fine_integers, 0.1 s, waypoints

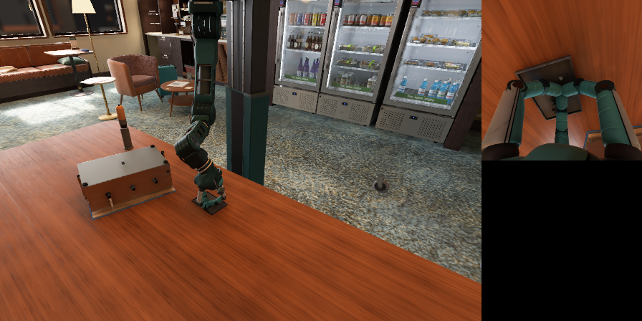R 300 360 1, 8 0 -100, 84 -53 7, 0, tips 0 -8 136, 7 4 136, -8 5 136. Base. Camera 618 1034 616, -49 -71 -50, -83 56 1
29960,35976,122,27130,14938,1112,14,0,-813,13562,680,393,13576,-791,457,13617,0,0,0

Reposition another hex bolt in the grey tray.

29961,35981,1243,27130,14940,1117,53,0,-143,13085,-170,-100,12901,210,-144,12814,27,0,2
